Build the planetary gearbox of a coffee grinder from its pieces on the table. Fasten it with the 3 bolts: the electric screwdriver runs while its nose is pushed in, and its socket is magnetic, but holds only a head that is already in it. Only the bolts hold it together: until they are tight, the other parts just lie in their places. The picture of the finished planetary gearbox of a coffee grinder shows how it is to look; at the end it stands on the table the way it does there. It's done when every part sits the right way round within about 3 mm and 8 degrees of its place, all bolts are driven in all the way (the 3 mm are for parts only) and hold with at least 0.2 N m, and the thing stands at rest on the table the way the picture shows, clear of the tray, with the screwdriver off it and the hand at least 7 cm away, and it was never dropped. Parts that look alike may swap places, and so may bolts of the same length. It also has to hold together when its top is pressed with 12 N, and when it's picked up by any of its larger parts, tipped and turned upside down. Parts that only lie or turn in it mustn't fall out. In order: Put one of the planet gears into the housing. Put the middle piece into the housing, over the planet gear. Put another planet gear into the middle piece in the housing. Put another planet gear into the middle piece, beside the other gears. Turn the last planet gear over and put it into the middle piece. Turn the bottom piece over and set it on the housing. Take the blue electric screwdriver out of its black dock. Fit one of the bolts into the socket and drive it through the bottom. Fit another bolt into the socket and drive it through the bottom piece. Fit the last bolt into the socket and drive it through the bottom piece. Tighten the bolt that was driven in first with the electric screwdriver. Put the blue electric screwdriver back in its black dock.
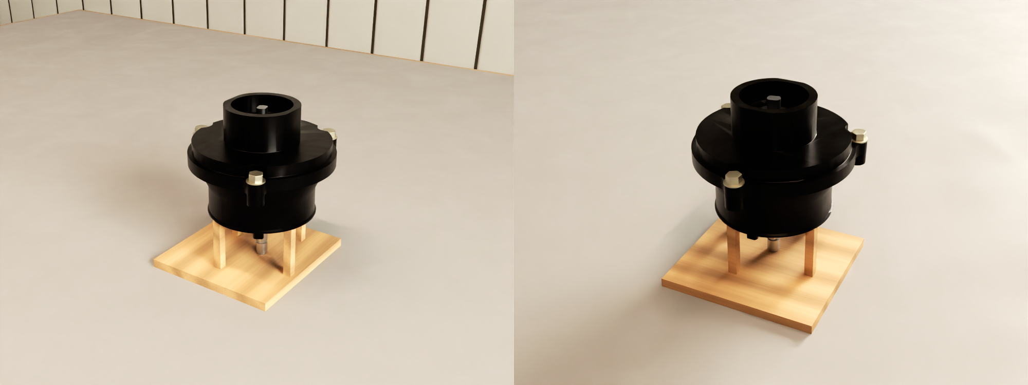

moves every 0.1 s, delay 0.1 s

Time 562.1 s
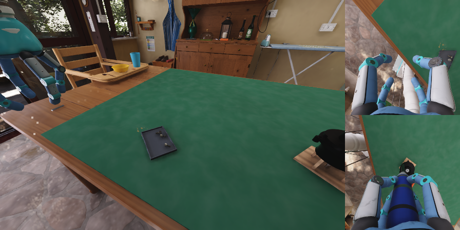C535 R580485295500600500596500527028t500479622i521500622m500521623r479500622e637437256 L435526312499600500535500593061t500537623i537500623m500463623r463500623e373466272 E497535

R501498504i459502464m501457464r541502464 L500499496500499500500 B502502431
R501497503500499500500i459502464m501457464r541502464 L501499497500498500500 B502500435
R500497504500498499500i459502464m501457464r541502464 L500499496 B503498441
R498497505500498499500i459502464m501457464r541502464 L497498495500498500500 B503497447
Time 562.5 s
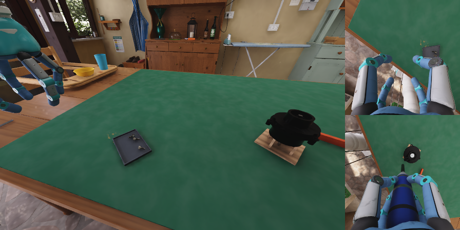C535 R579489295500600500596500529028t500479622i521500622m500521623r479500622e635441254 L433530307499600500532500595061t500537623i537500623m500463623r463500623e371469267 E497535

R496498506500498500500i459502464m501457464r541502464 L496499495500498500500 B502495451
R496498505500498500500i459502464m501457464r541502464 L496499494500498500500 B501493457
R496497506500497500500i459502464m501457464r541502464e496497504 L495498493500497500500 B501492464
R495497507500497500500i459502464m501457464r541502464 L494498493500497500500e495495493 B501490471
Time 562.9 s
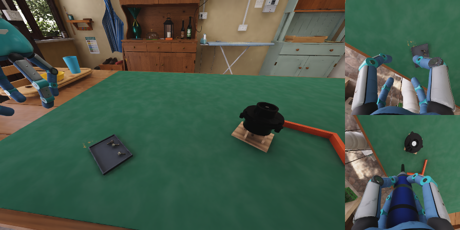C536 R578485300501600499595500532028t500479622i521500622m500521623r479500622e634438258 L432527307499600500530500596061t500537623i537500623m500463623r463500623e370466270 E497535

R494497508501497500500i459502464m501457464r541502464 L494499493500497500500 B501489478
R493497507501497500500i459502464m501457464r541502464 L494498492501497500500 B500488485
R493497506500497500500i459502464m501457464r541502464 L493499490500497500500 B499487492
R492496505500497500500i459502464m501457464r541502464 L492498491500497499500
